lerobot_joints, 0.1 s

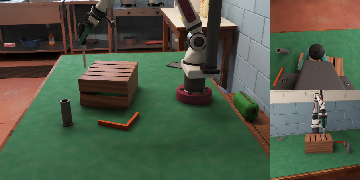R joints 2 19 93 -17 39 2, 533 -32 1047, 56 -9 -82, -16 -99 0, 31. Camera 329 1348 1376, -3 -92 -39, -100 4 -2
{"j1.pos": 1.5, "j2.pos": 18.7, "j3.pos": 93.3, "j4.pos": -17.4, "j5.pos": 38.8, "j6.pos": 2.4, "grip.pos": 39}

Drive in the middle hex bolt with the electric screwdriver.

{"j1.pos": 4.4, "j2.pos": 17.6, "j3.pos": 93.1, "j4.pos": -14.9, "j5.pos": 39.9, "j6.pos": -2.6, "grip.pos": 0}
